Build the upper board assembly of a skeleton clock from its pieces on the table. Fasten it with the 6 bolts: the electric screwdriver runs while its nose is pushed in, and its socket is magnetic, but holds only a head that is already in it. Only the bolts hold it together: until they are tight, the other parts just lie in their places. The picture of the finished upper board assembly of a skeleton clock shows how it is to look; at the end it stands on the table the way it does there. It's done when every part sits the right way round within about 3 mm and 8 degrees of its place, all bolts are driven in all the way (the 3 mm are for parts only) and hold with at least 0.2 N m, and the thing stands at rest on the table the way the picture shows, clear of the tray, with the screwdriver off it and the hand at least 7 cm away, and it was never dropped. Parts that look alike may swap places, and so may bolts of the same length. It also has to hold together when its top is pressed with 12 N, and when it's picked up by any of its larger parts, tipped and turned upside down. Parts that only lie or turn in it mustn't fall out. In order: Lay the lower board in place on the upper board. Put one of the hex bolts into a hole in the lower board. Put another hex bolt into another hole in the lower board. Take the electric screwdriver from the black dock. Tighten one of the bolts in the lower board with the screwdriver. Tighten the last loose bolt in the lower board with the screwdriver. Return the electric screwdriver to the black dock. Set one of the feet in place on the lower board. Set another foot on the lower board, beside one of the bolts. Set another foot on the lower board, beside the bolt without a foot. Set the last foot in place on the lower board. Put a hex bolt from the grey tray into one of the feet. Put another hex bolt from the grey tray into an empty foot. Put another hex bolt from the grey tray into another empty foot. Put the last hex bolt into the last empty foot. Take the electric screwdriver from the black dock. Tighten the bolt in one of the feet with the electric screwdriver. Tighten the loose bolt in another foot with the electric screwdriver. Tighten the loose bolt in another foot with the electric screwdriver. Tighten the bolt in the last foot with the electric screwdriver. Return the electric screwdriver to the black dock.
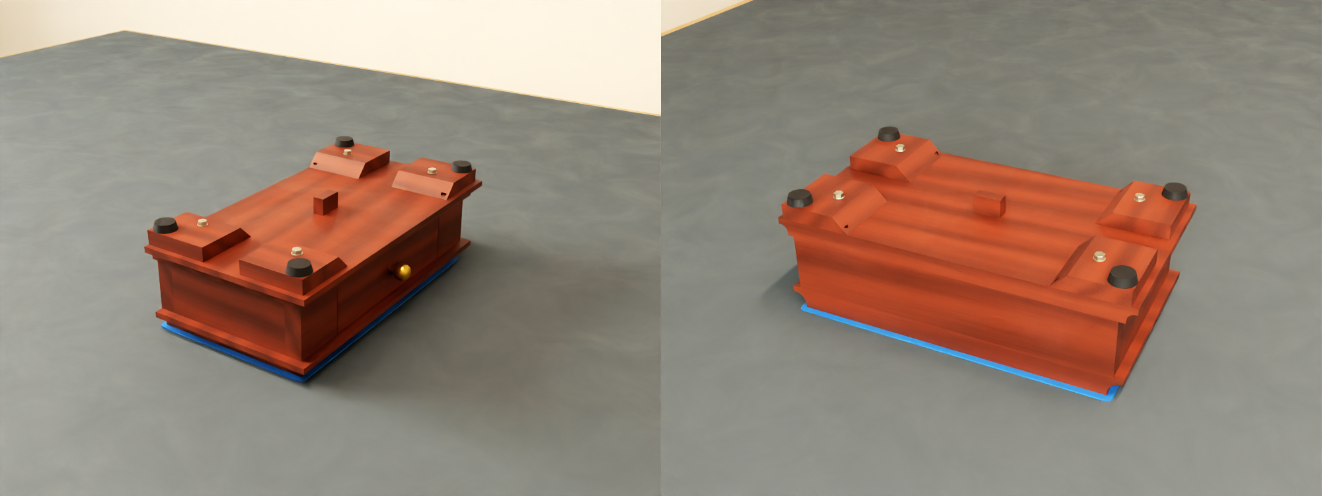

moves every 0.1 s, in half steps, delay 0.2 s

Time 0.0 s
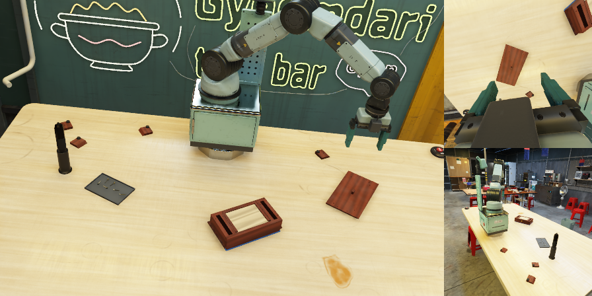C538 R637720550500600500400500504094e573630590

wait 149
R502506502500502500460
R503518506500506500460
R509536513500510500460
R514558519500518500500
R520574524500522500500
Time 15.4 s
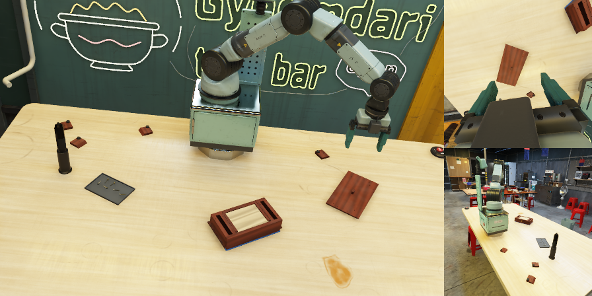C538 R637723551500600500400500507094e574630590

R524584524500526500500
R526586526500526500500
R527588529500526500460
R527590529500528500466
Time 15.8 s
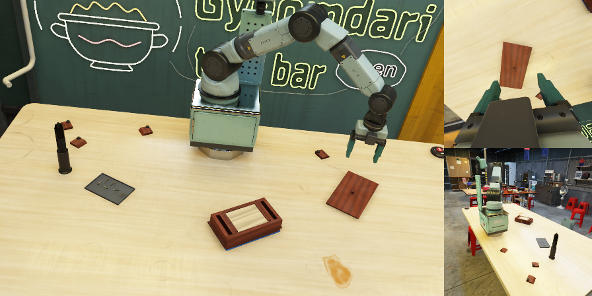C538 R642738556499600501403499523073e580636590

R526590528500528500500
R524590528498526498500
R522584526498524498500
R516574524500522500500
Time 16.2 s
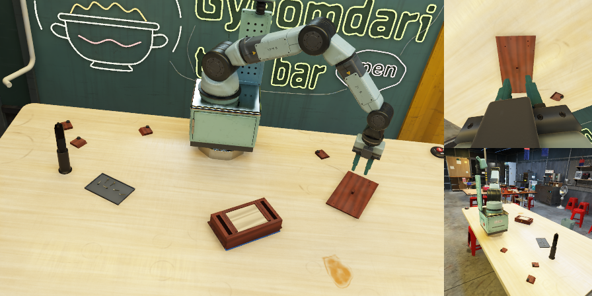C538 R647757562499600501409499542032e590647592

R511562513500514500500
R507546507500508498500
R502532502
R500518502500500500500
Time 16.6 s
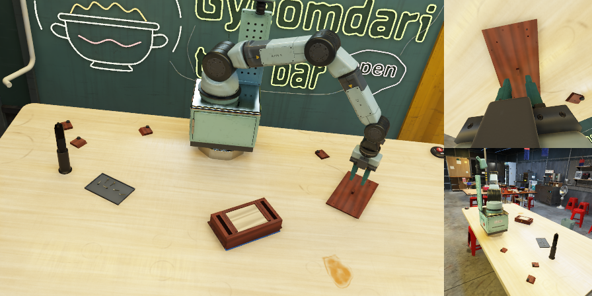C538 R650772566499600500416499554032e597657594

hold
R500502500
hold
hold
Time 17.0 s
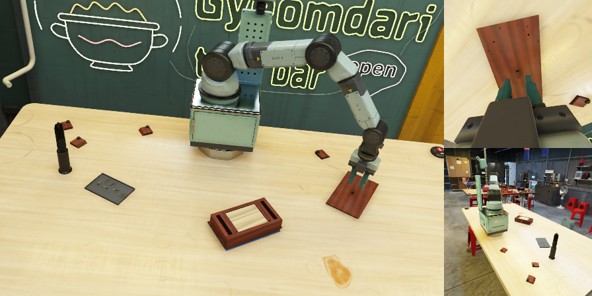C538 R650776566500600501416499554032e598661594

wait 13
R500504500500500500494
R500516498
R498530498
R498542500
R498542500500502500500
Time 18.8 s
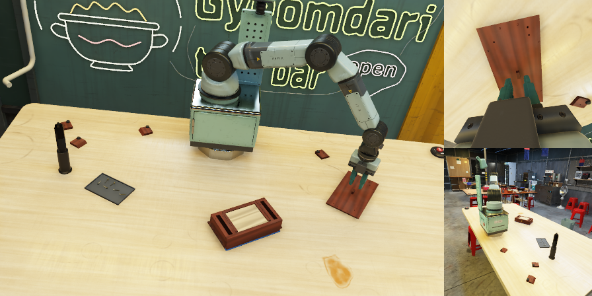C538 R650777566500600501416499554026e599661593

R500532500
R500518500
hold
hold
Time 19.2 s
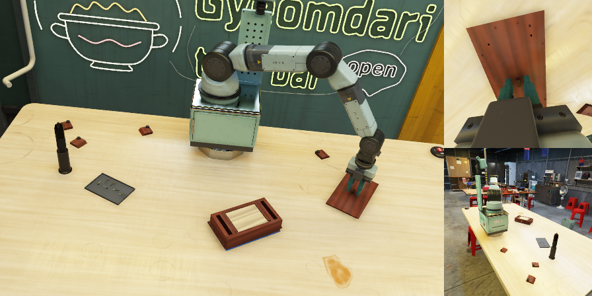C538 R650785566499600501417499555026e600667593

R500500500500500500474
hold
hold
hold
hold
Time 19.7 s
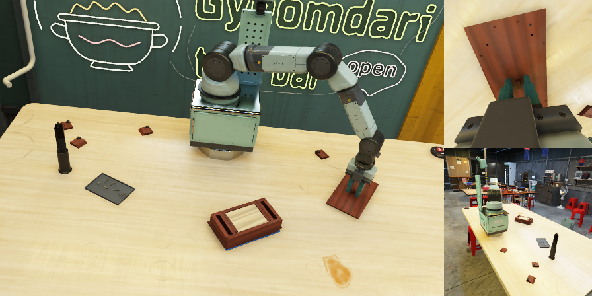C538 R650786566499600501417499555026e600668592

hold
hold
hold
hold
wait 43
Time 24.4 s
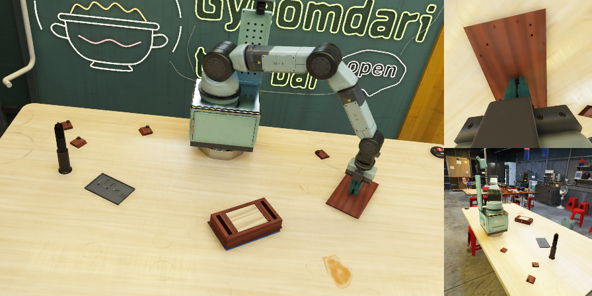C538 R650786566500600501417499555007e600668592

R500490500
R500476500
R486456497500490500500
R465438489500476500500
R440438478500460500500
R420454475500446500500
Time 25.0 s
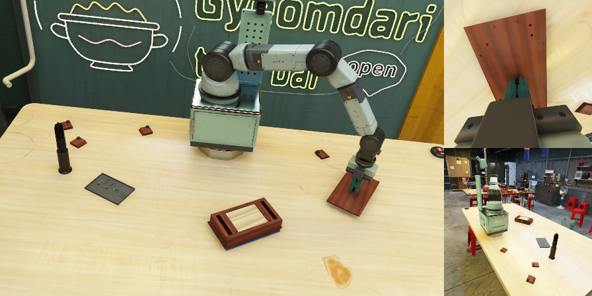C538 R649781566499600501415499553007e599664593

R406470471500436500500
R400476469500434500500
R402482469500434502500
R400482469500434502500
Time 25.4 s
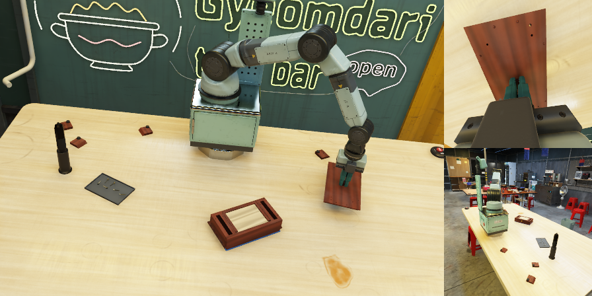C538 R634771561500600500402500519007e588649586

R400484469502434502500
R400484471502434500500
R404486473500434500500
R402484471500434500500
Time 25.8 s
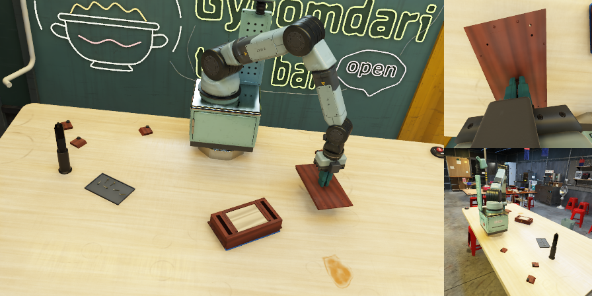C538 R613768554500600500404500471007e574641577

R398484471500434502500
R398484471500434502500
R402484473500434500500e408484469
R398484471500432500500
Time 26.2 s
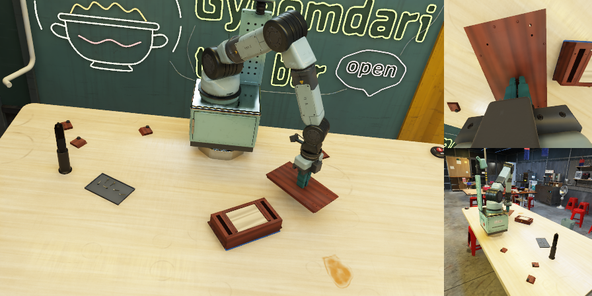C538 R592765548500600500429500430007e558635569

R398482471500434500500
R402484471500436502500
R400484469500434502500
R404482469500434500500
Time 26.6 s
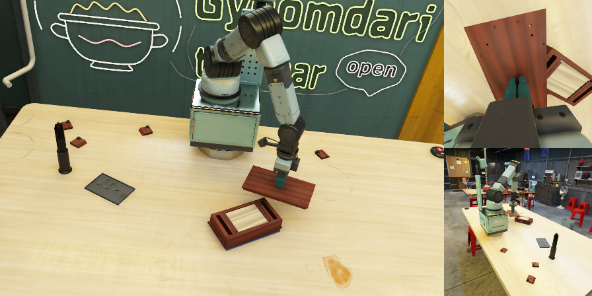C538 R572761542500600500470500405007e538631563

R404488469500436500500
R407498467500436500500
R420512473500446500500
R440526480500460500500
